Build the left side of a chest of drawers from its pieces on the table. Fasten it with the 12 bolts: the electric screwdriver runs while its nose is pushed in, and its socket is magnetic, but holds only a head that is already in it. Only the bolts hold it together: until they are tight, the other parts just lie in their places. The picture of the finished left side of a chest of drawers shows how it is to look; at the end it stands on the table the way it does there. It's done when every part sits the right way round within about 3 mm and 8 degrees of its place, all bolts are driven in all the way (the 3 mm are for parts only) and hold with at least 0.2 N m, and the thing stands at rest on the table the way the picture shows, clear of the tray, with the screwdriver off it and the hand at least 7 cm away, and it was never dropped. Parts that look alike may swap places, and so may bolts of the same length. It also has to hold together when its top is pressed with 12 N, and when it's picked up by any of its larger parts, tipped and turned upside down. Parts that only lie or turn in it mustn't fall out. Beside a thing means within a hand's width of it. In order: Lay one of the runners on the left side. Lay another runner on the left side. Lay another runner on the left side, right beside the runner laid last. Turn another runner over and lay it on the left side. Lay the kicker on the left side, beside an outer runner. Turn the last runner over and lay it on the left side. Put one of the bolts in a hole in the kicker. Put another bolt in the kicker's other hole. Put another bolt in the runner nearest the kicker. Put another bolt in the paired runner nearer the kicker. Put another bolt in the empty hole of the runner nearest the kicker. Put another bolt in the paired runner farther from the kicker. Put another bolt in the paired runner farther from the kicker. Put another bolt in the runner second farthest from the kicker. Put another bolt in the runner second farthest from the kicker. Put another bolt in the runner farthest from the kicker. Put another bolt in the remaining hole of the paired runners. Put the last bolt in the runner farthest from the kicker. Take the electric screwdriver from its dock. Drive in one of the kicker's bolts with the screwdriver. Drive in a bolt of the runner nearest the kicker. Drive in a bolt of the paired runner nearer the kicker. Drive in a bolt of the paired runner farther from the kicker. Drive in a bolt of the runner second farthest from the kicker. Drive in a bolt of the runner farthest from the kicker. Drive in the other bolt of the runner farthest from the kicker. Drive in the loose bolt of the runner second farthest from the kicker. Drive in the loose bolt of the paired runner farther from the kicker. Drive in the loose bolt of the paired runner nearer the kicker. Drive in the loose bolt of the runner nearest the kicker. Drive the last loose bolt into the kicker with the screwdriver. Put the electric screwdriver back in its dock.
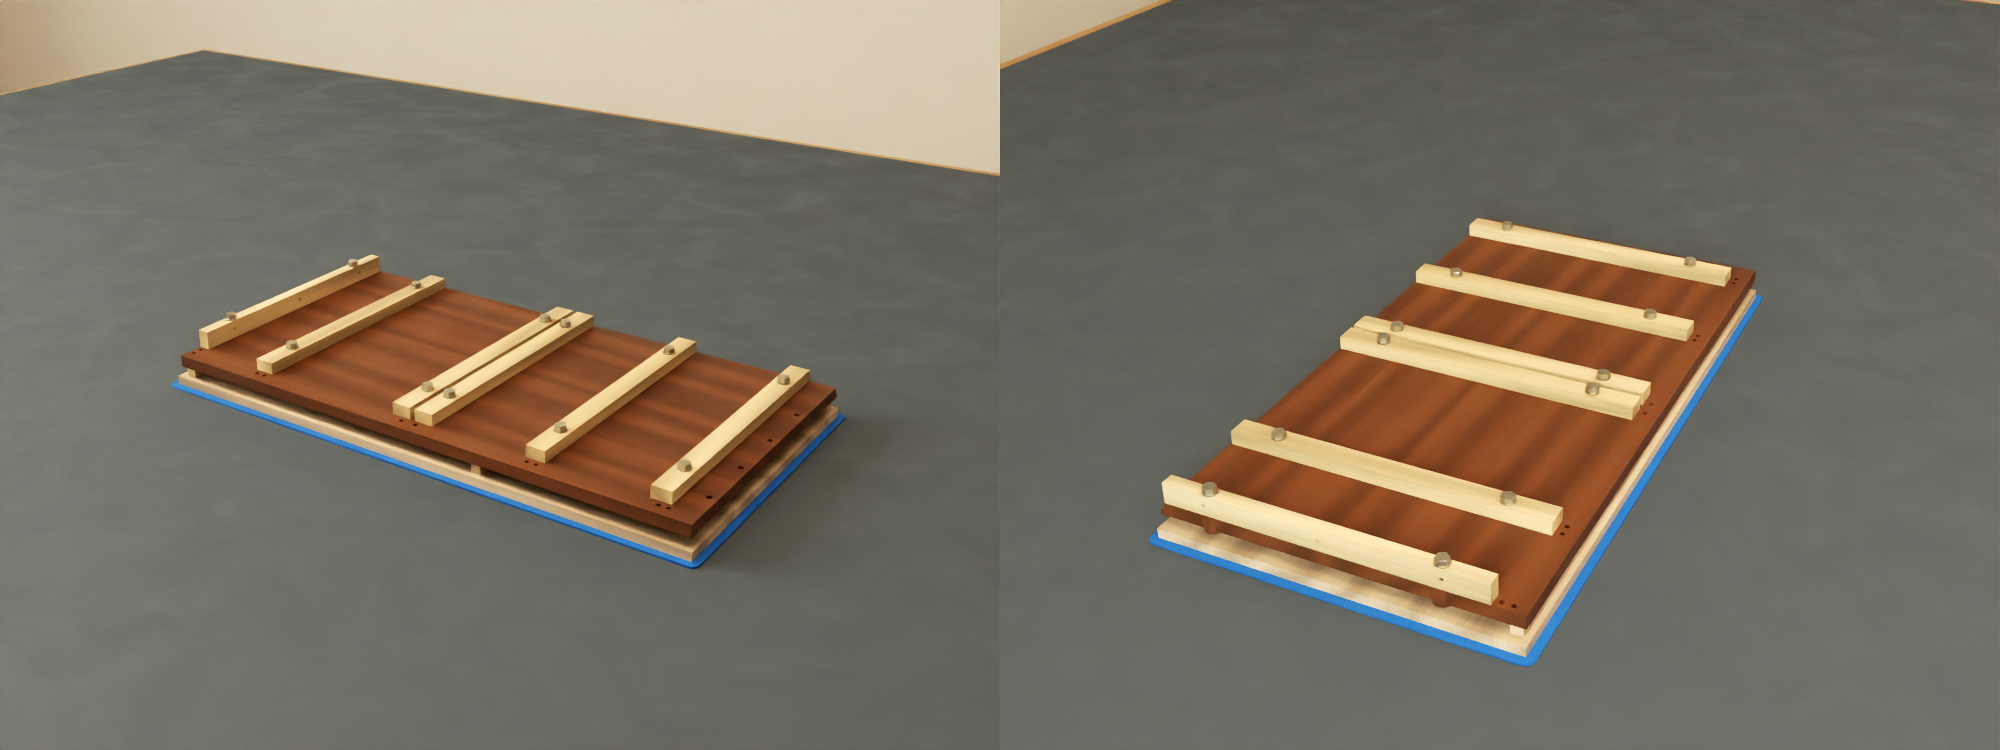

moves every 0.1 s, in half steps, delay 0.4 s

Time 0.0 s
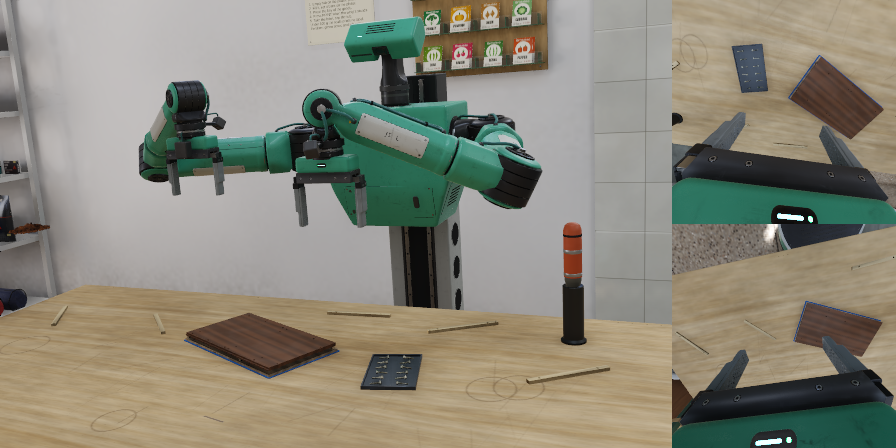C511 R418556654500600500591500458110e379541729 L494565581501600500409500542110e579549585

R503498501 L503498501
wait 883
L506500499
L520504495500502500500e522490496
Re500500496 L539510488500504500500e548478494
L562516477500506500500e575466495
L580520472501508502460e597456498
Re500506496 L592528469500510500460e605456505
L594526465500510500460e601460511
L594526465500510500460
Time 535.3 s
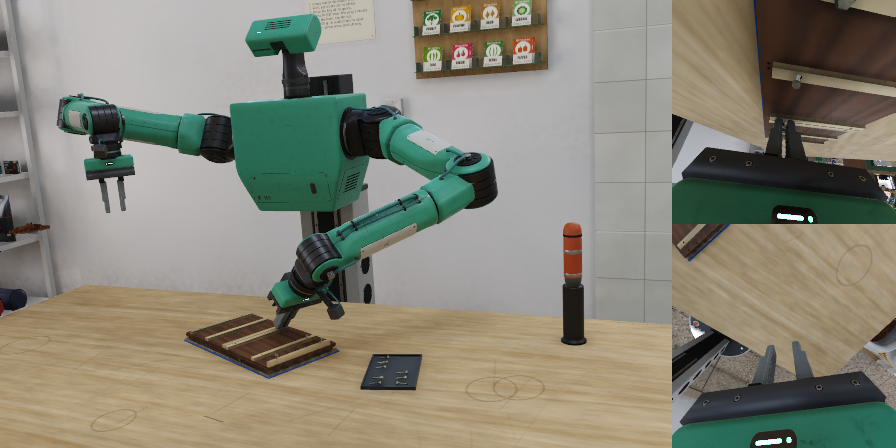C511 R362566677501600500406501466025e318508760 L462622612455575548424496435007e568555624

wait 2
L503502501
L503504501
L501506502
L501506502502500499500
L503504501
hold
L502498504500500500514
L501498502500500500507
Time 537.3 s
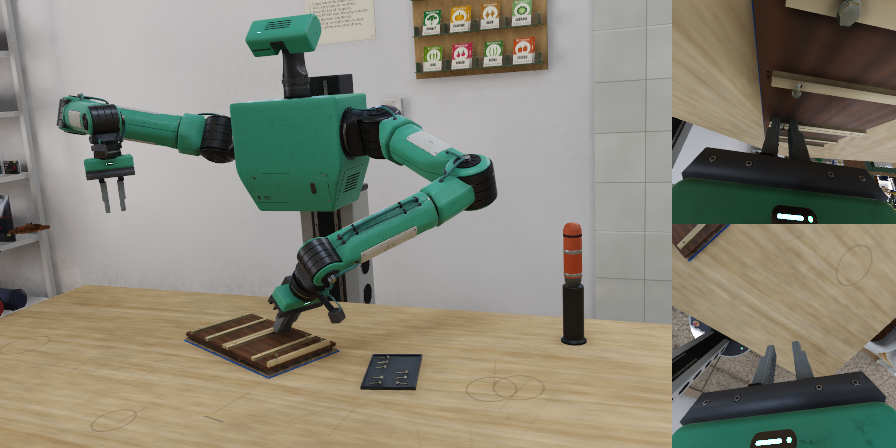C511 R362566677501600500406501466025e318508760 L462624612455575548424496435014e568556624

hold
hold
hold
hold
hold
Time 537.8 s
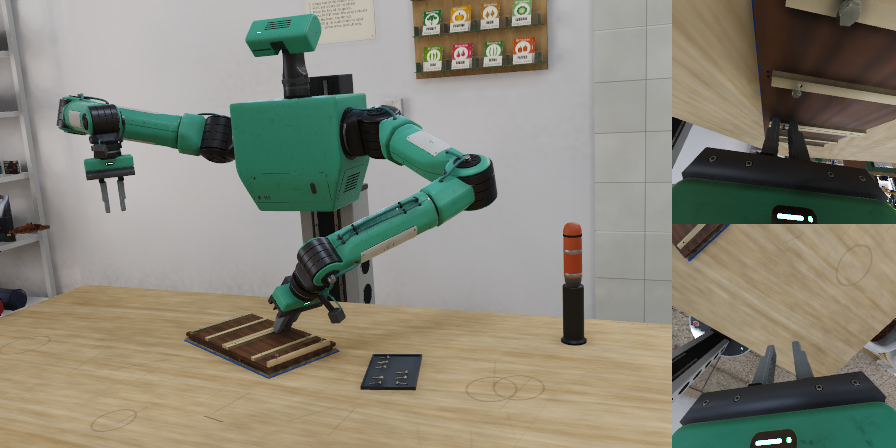C511 R362566677501600500406501466025e318508760 L462624612455575548424496435014e568556624

hold
hold
hold
hold
hold
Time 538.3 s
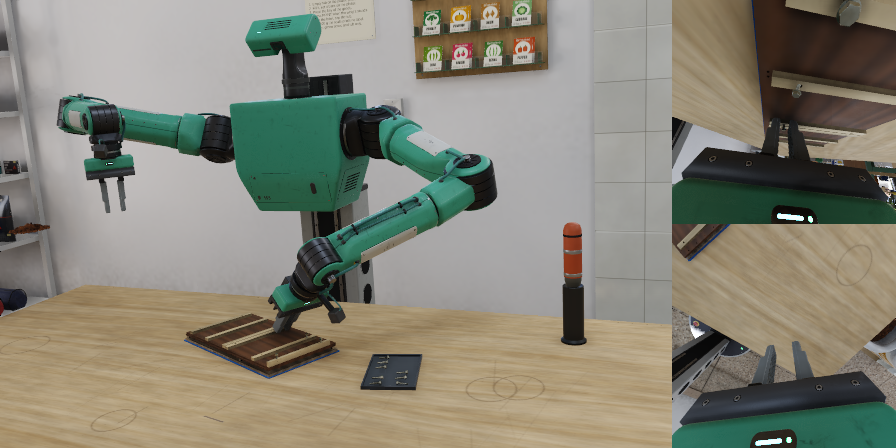C511 R362566677501600500406501466025e318508760 L462624612455575548424496435014e568556624

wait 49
L503492501497502499500
L507476497
L514464489495508498500
L524462482490518494500
L529470477487526491500
L532480474486532489500
L534486474484532490500
L536490474482532491500e486476489
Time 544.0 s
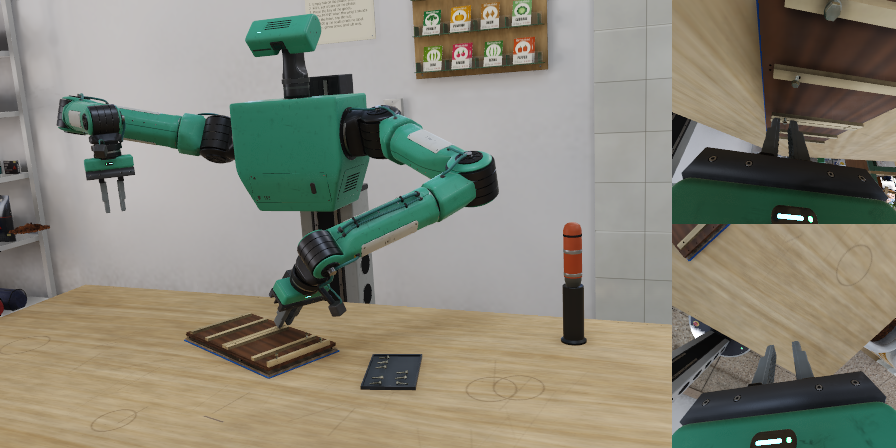C511 R362566677501600500406501466025e318508760 L464620610457577548422496437014e569553624

L536492474482532491500
L534492470483532493500
L534494470482532495500
L533498473480530496500
L533498471480530496500
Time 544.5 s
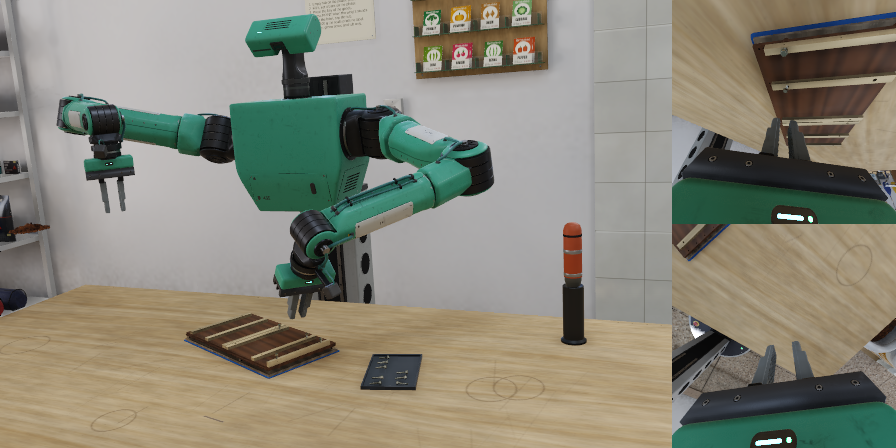C511 R362566677501600500406501466025e318509760 L473615603478586545407496462014e566547622

L534496470480532496500
L534496470479532499500
L533498471480530501500e511486504
L532498469481530502500
L530498470481532502500
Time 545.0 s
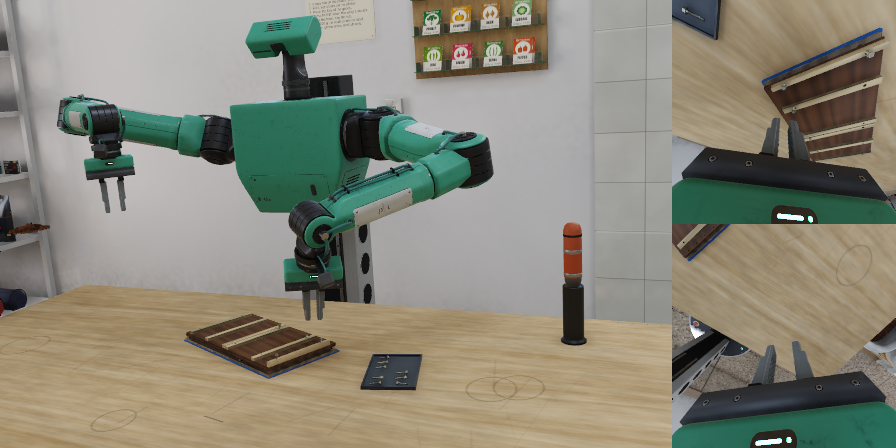C511 R362566677501600500406501466025e318509760 L481614595492593535401496489014e565543621

L530500470481532502500
L527500469480532505500
L528500471481532507500
L530500470481530507500
L527500469482530509500
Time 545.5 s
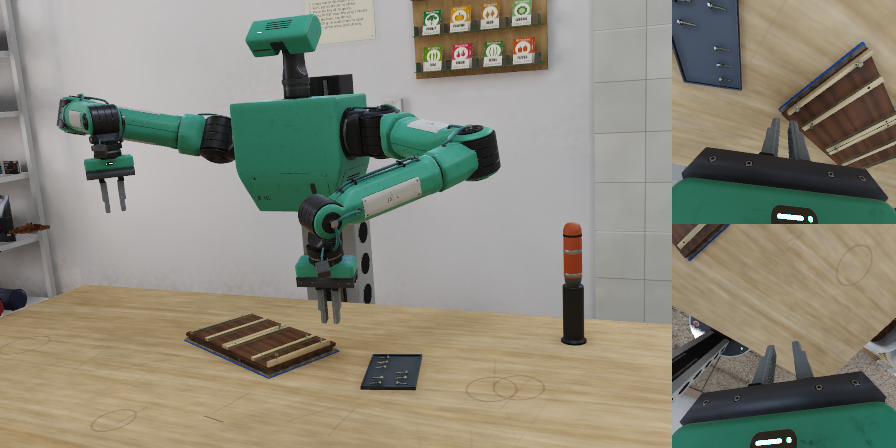C511 R362566677501600500406501466025e318508760 L491614585500599516403497523014e570540623

L525500470485530510500
L525500470485530510500e525496515
L526500472483532511500
L524500473484532512500
L523502473486532513500
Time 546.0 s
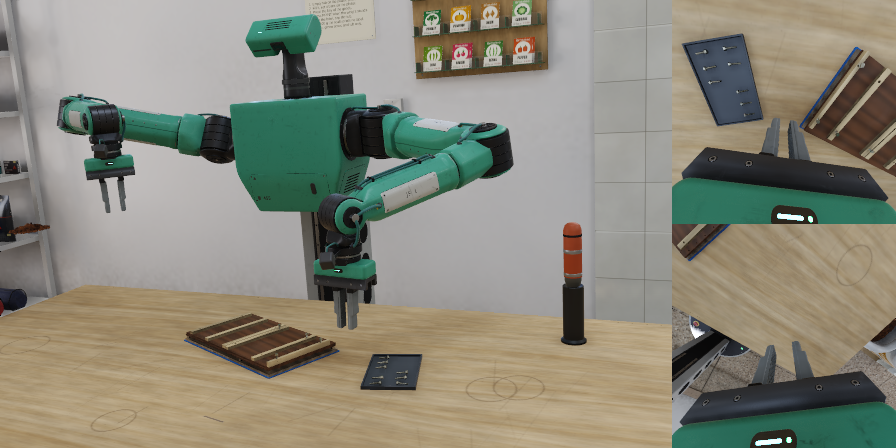C511 R362566677501600500406501466025e318508760 L498614576496600499415497552014e578540627

L524502473487530515500
L524502473487530515500
L524504475487530515500
L524504475488532517500
L524504475491532518500
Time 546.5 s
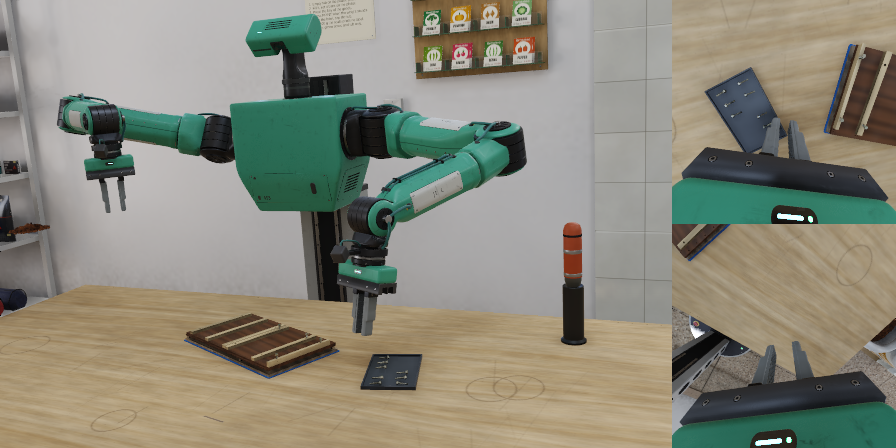C511 R362566677501600500406501466025e318508760 L505615568483598488435498576014e586540632

L523504473493530517500
L522504476493530517500
L521504479494532519500
L521506479494532519500
L521510479494532519500
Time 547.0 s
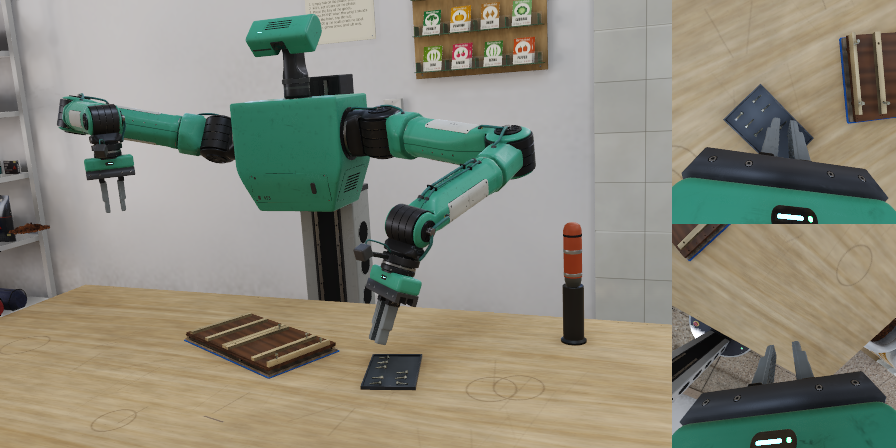C511 R362566677501600500406501466025e318508760 L512617560464592486461498592014e592543636

L522512481496532520500
L522516481498532519500e460528477
L518520482499528516500
L510524488499520512500
L505520496499512507500
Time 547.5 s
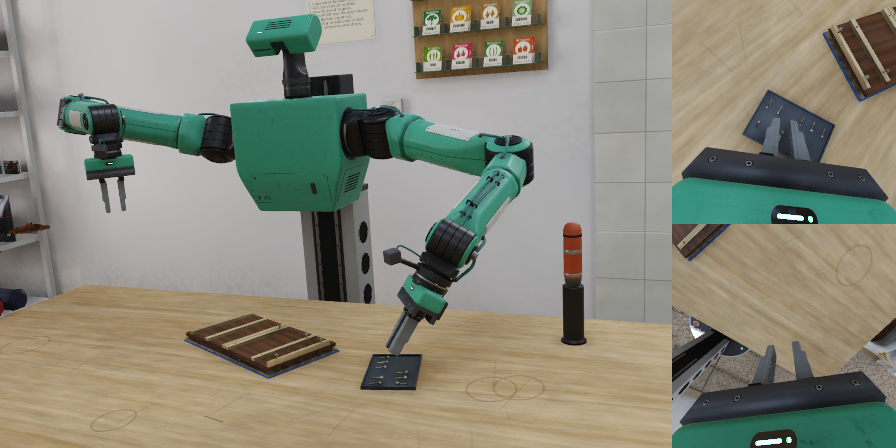C511 R362566677501600500406501466025e318508760 L518619553445583495490499599014e590549636

L500508500
L499500503
hold
hold
hold
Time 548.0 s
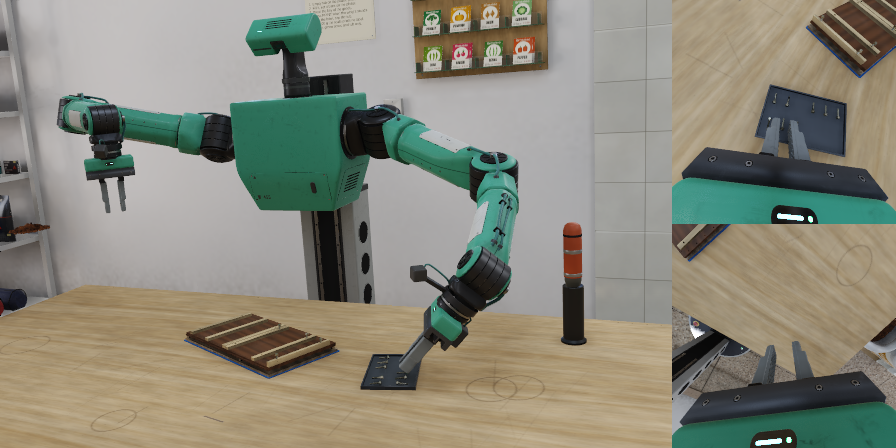C511 R362566677501600501406501466025e318508760 L522625549434575508512500599014e581556631

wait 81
L496502502500502500500
L490510503502508499500
L490512503501508497500
L493510503499504498500
L497506504
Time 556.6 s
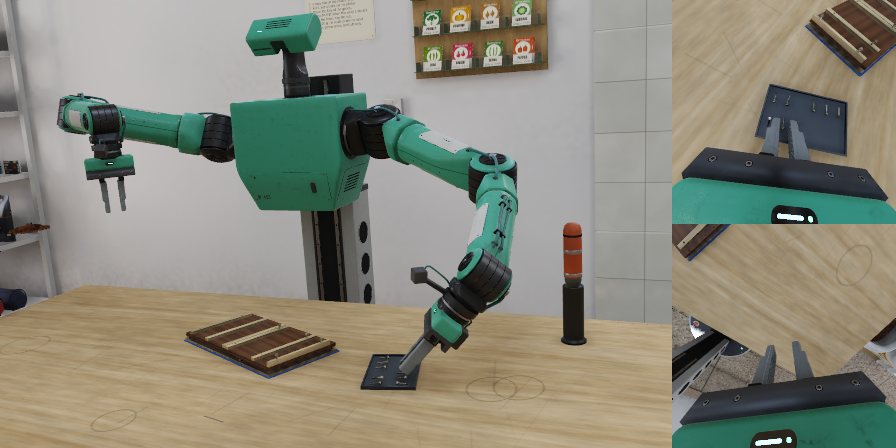C511 R362566677501600500406501466025e318508760 L522625549434575508512500599014e580556631

L499502503
hold
hold
L501498502500500500487
hold
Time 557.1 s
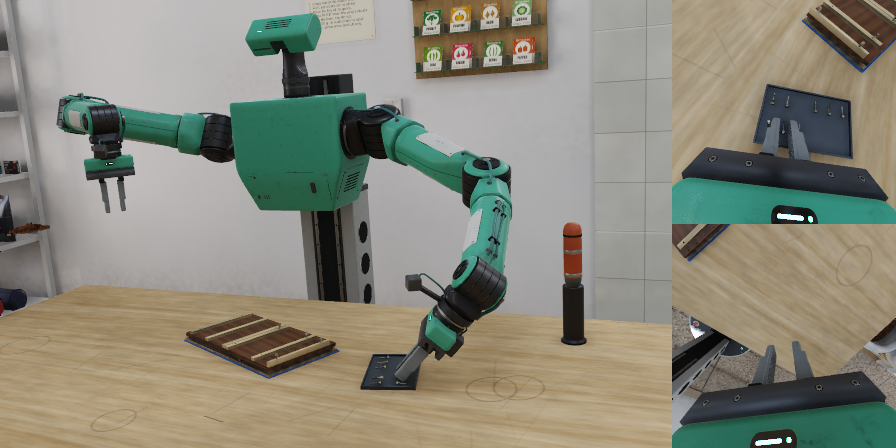C511 R362566677501600501406501466025e318508760 L520628549435575511517500599014e577558630

hold
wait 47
L497490504
L495474504498502496500
L485462510497506490500
L468458520497510479500
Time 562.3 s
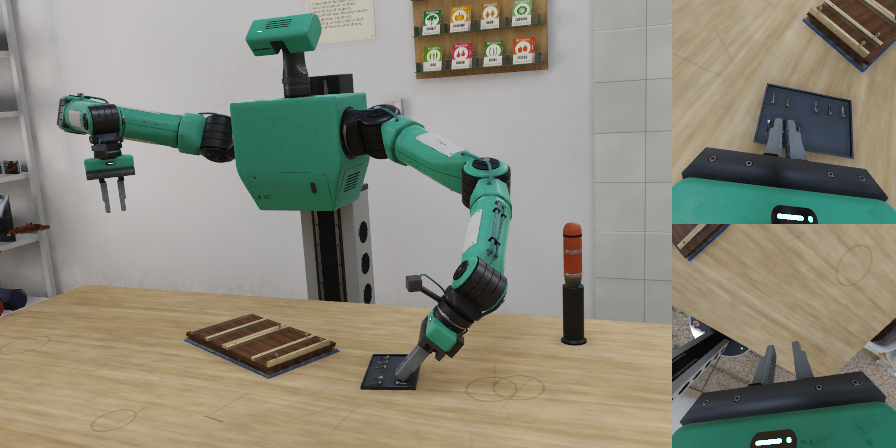C511 R362566677501600500406501466025e318508760 L520628549435575511517500599007e576558630

L453464527495514471500e496458487
L452470530493516468500
L452478530493516468500
L452482530491518469500
L452488530490518469500
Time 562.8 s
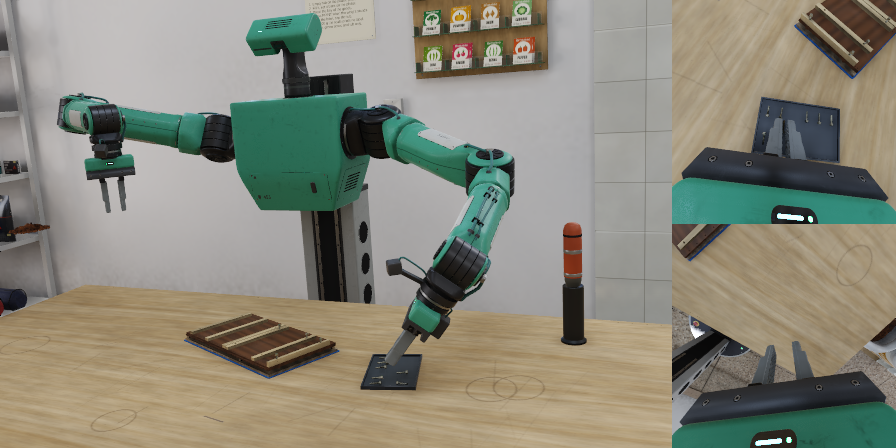C511 R363566677501600501406501466025e318508760 L515621552445582513522500597007e579554629

L452488530489516468500
L451490528487516469500
L450490526486516471500
L450492526486516471500e447478477
L450492526486516471500
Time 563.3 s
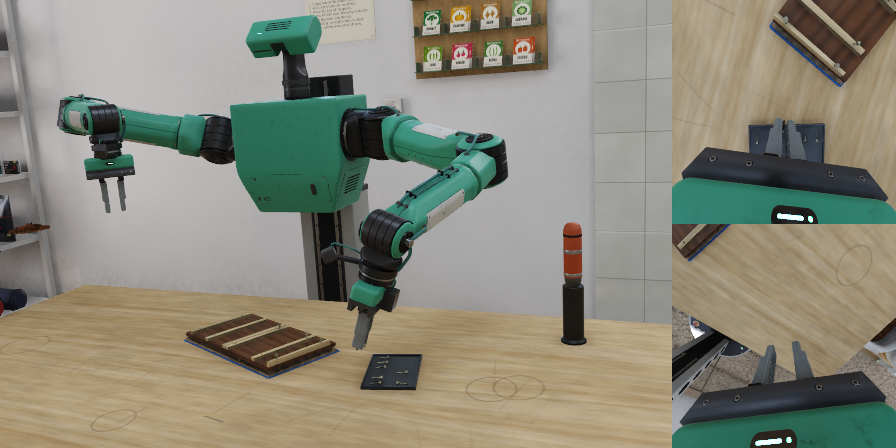C511 R362566677501600500406501466025e318509760 L503617559472595512536499593007e574545625

L450494526485516469500
L452496525483516470500
L451494524482516473500
L451494524482516473500e430484483
L450498524481516474500
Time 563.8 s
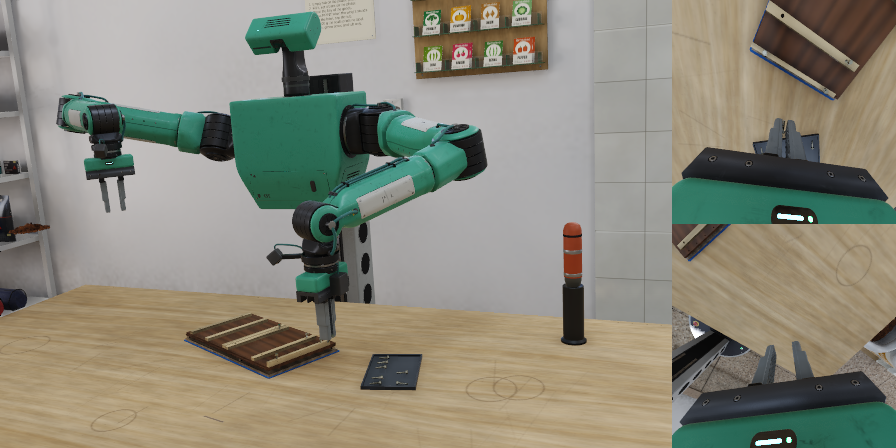C511 R362566677501600501406501466025e318507759 L488615566504600500551498586007e562539619

L449498523479516475500
L449500523479516475500
L451502522479516475500
L449506523477516476500
L449512523478516477500e411504503
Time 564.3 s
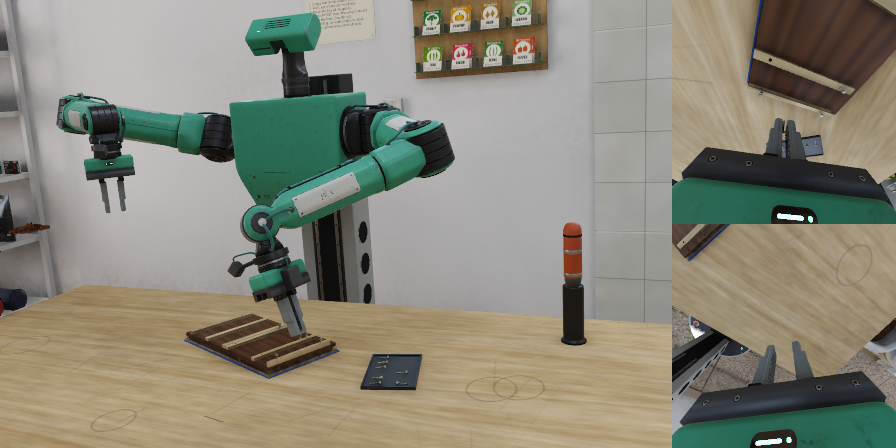C511 R362566677501600500406501466025e318508760 L474614573529594480563498577007e544535615

Re500504496 L459518520481514480500
L473522513486508489500e445516506
Re503508496 L487520506493504495500
L496504502e485502501
Re503508496
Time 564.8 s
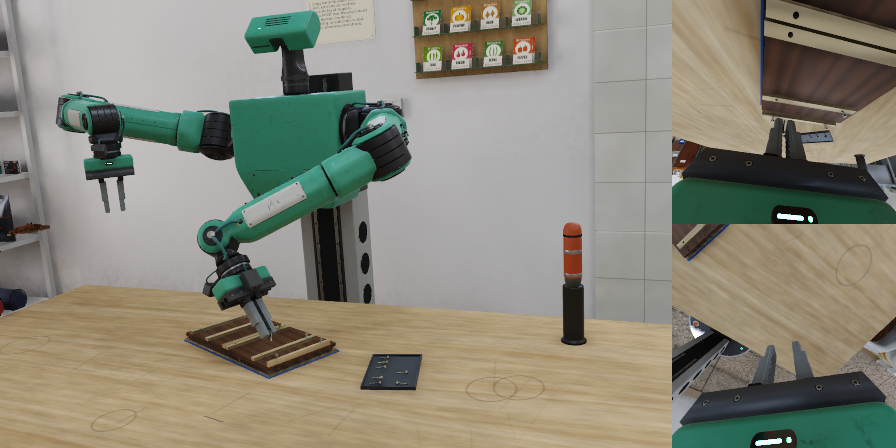C511 R362566677501600501406501466025e318507760 L460616578543580458573497568007e522535614

hold
hold
hold
hold
hold
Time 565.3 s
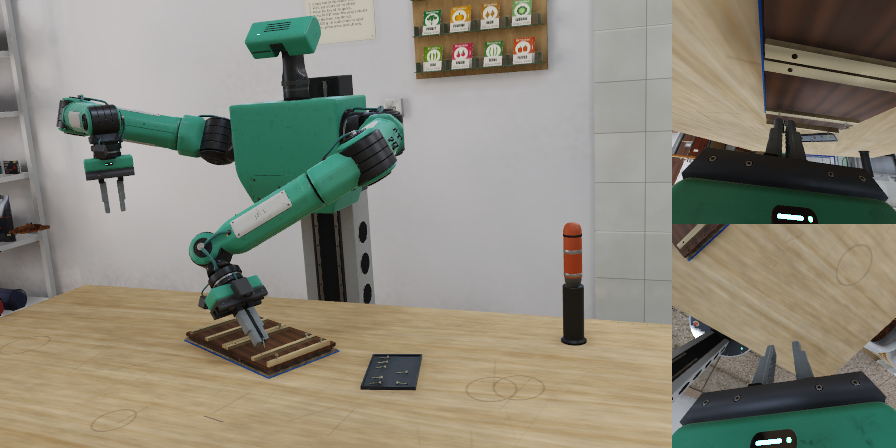C511 R362566677501600500406501466025e319509760 L456619580546574451576497565007e514537615

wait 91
L499502498498500501500
L495504494495502504500
L497508493
L500508496498500501500
L499506498498500501500
L500504500
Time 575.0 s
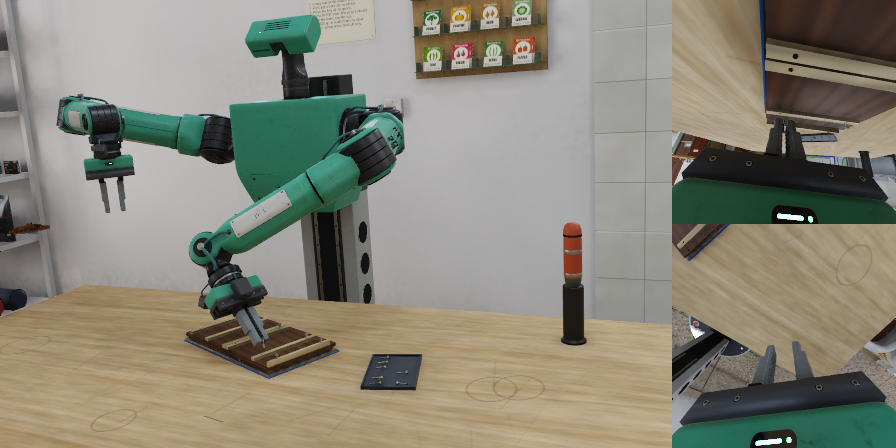C511 R362566678501600500406501466025e318508760 L456620579546574451576497565007e514537615

L503502501
hold
hold
hold
hold
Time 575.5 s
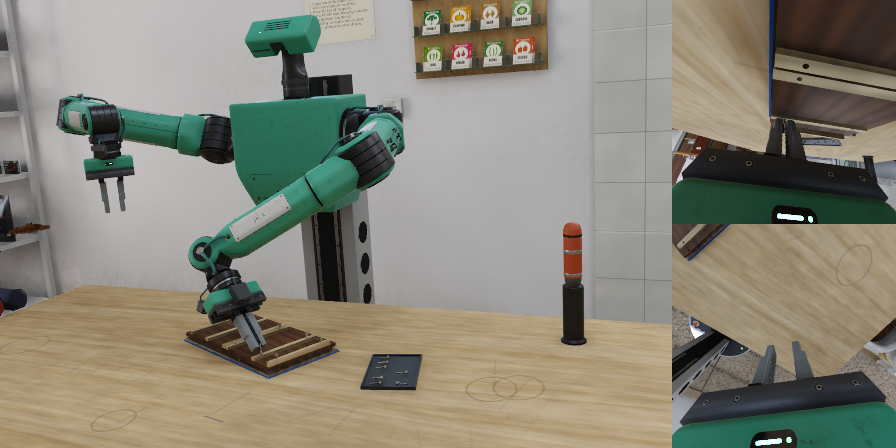C511 R362566678501600500406501466025e318508760 L455622578544574449576500565007e513539615

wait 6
L503500501
L503504501
L504506503
L504508503500498500500
L503506501
hold
L501500502501500502514
L501498502501500502507
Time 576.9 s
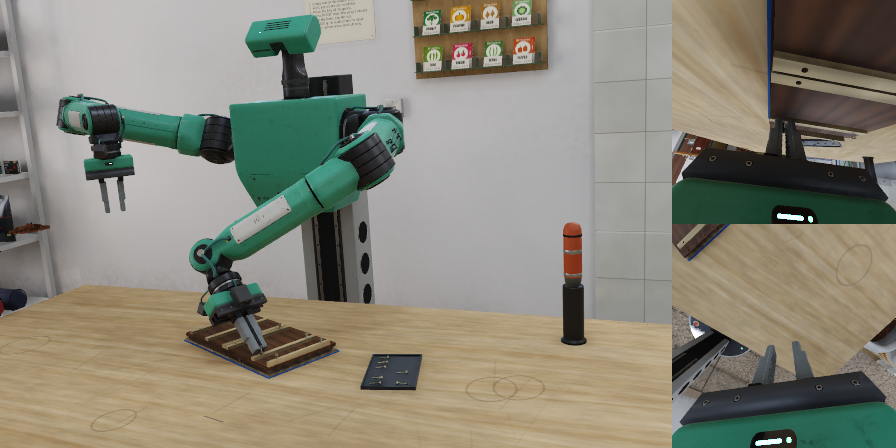C511 R362566678501600500406501466025e318508760 L455623578544574449576500565007e513539615

L503498501
hold
hold
hold
hold
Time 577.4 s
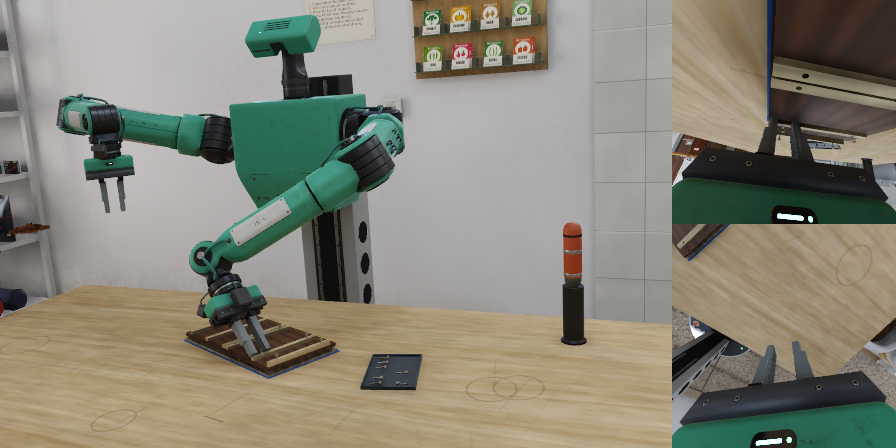C511 R362566678501600500406501466025e318508760 L455624578544574450575500566017e513540615

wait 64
L501496502
L500484504
L501468506
L519460498508496507500
L539460488517490516500
L551470482522486523500
L554482478523486524500
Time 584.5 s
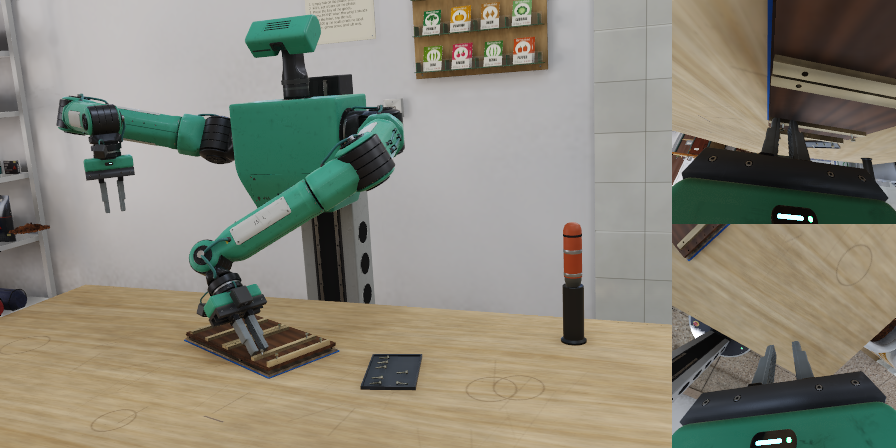C511 R362566677501600500406501466025e318508760 L455623579544574450575500566014e513539615

L552490479523486524500
L551492482523486524500
L551494482521486525500
L549496481520486528500e564506509
L548498479520486528500
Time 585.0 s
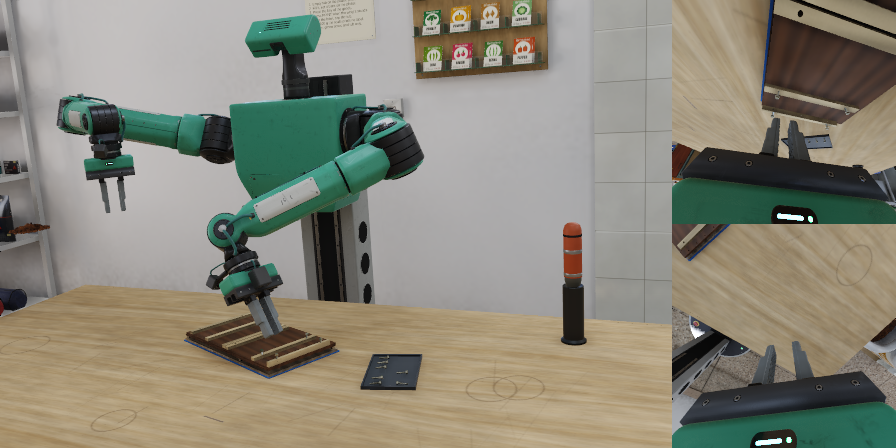C511 R362566677501600500406501466025e319508760 L464615575535587465569501572014e531535613

L549498478519484526500
L548500479518484527500
L548502479518486529500
L548504479517486530500
L546504480517486530500e542516518
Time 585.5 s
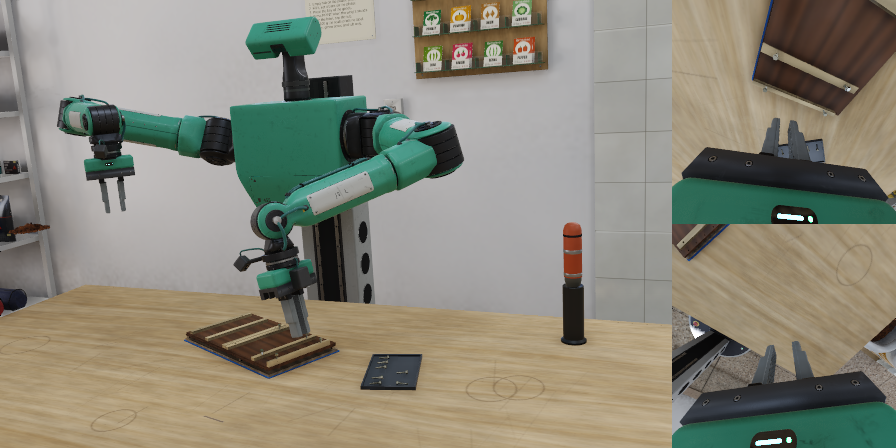C511 R362566678501600500406501466025e319509760 L478614569515598488559501581014e551537616

L546504480515486531500
L545504478513486531500
L545508478513486531500
L544508476513486531500
L544510476512486530500
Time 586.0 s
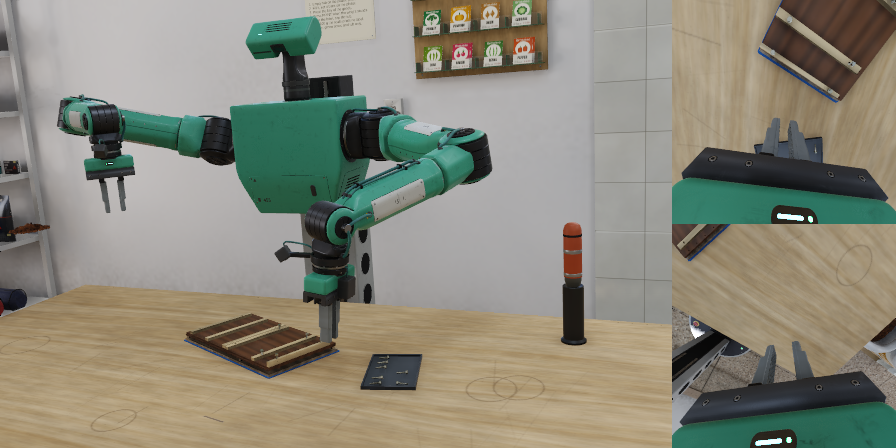C511 R362566677501600500406501466025e319509760 L491615563488599506546500589014e566541621

L544512476510484531500
L542518477509484531500
L541526478509486531500e497532508
L528530484505490524500
L514528493502494513500
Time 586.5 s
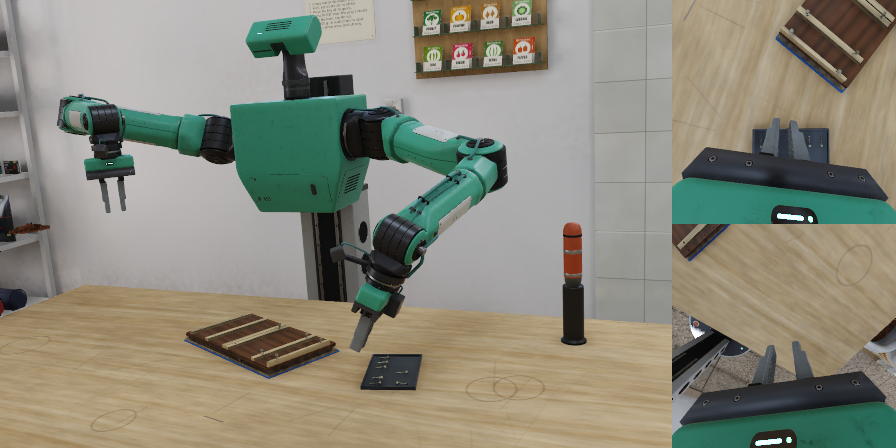C511 R362566677501600500406501466025e319508760 L503617556458590515534500594014e574548626

L504516500
L501502502501500502500
hold
hold
hold
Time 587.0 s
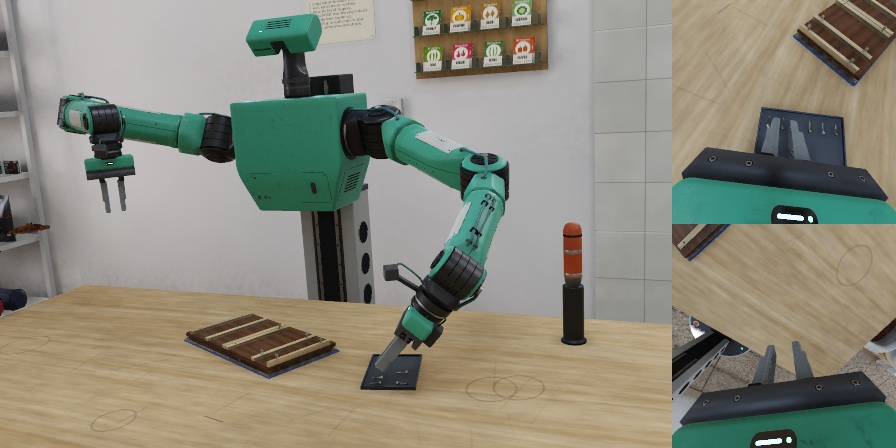C511 R363566677501600501406501466025e318508760 L512624551437576514523501597014e575556628

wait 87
L498498501
L495504503500504500500
L489512505500510500500
L492514506500508500500
L495510503
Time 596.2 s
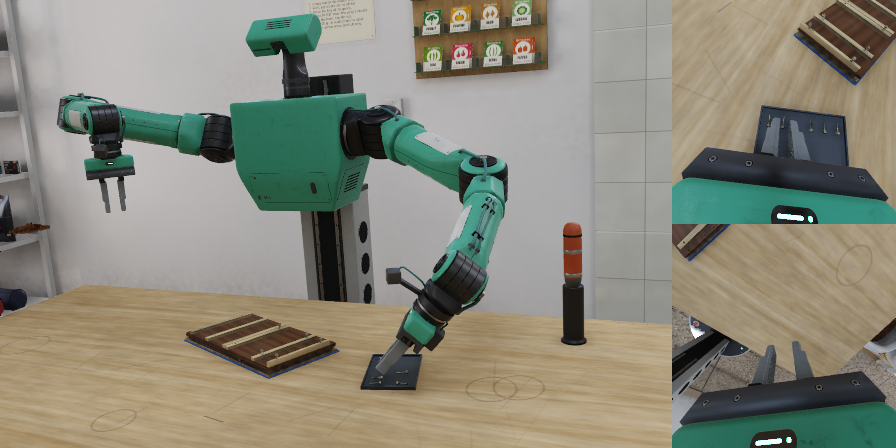C511 R362566677501600500406501466025e318508760 L512625551436576515523500597014e575557628

L499504503
L499498503
hold
L499496503500500500487
hold
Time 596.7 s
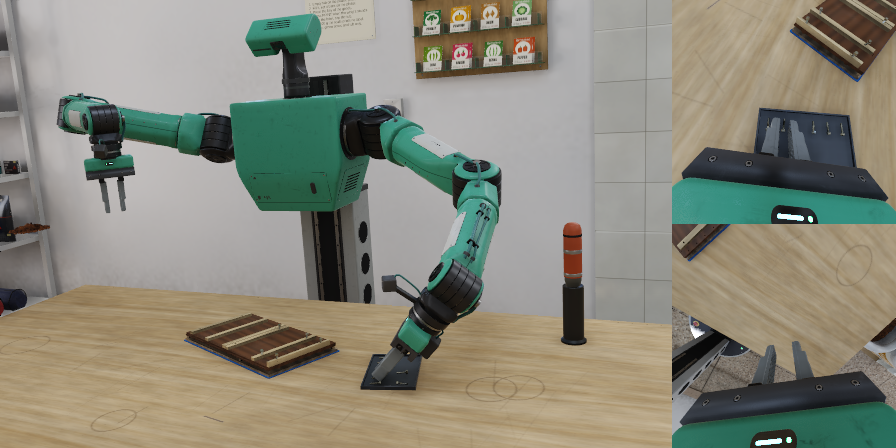C511 R362566677501600501406501466025e318508760 L510628551437575518528500596014e571559627

L501498502
hold
hold
hold
hold
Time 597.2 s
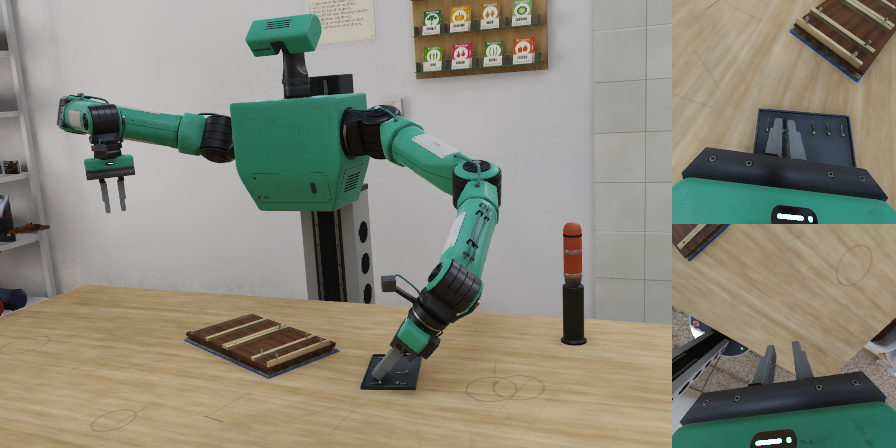C511 R362566677501600500406501466025e318508760 L510628551437575518528500596007e571559627

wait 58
L498486505499502498500
L495472509498502496500
L485460520497504488500
L473460540492510479500
L463466551491512471500e520456499
L460474555490514469500
L460480555490514469500
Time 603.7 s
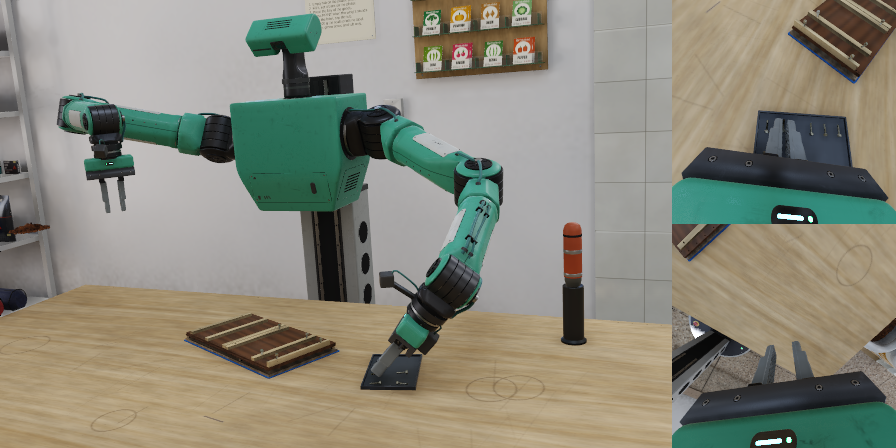C511 R362566677501600501406501466025e318508760 L509626552438576518528500596007e573557627

L460484555490514469500
L460488555487514469500
L460490555485514469500
L460490555486514471500
L459490553486514471500e458478478
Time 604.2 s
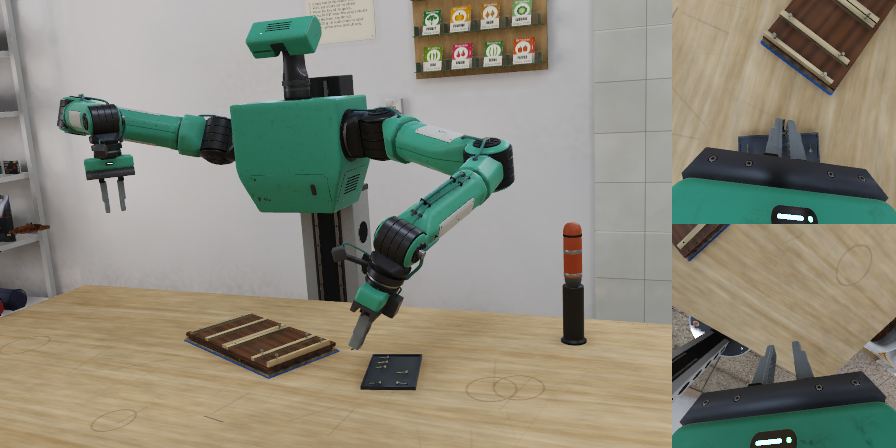C511 R362566677501600500406501466025e319509760 L501618563459590516538500593007e578547627

L458492551483514470500
L456494552483514470500
L458496551484514472500
L458494551482514473500
L459496553480512472500e426486476
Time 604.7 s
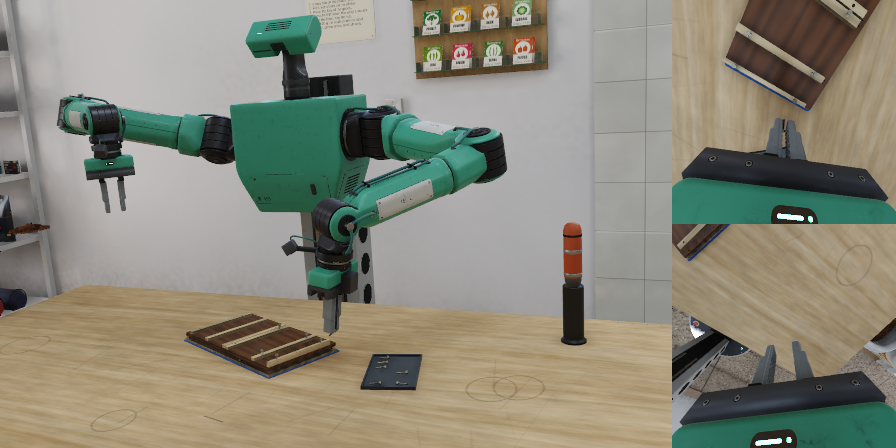C511 R362566677501600501406501466025e318508760 L489615579491599506551500586007e572541624

Re500506496 L458496551480512472500
L457498550481514474500
L457498550481514474500e410494484
L457500550479514475500
L457504550477514476500
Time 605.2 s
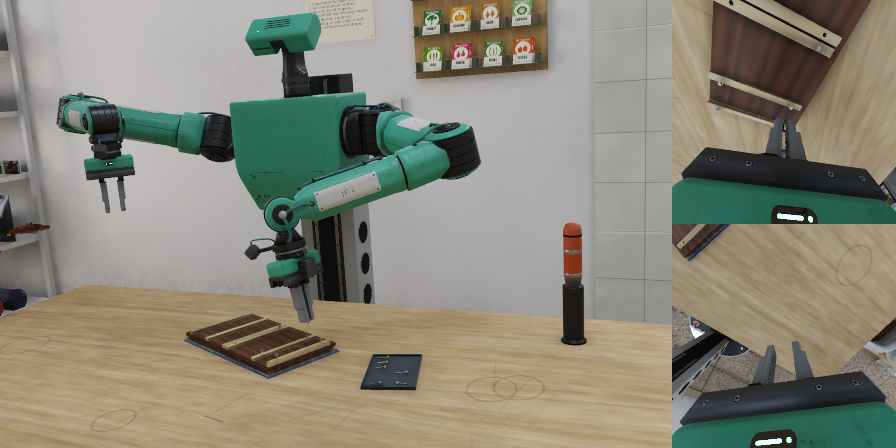C511 R362566677501600501406501466025e318507760 L478615592515598490561499580007e556537617

L457510550478514477500
L458514547478512477500
L469518537482510482500e409502509
Re500502496 L483520524488506490500e433486508
L494514512
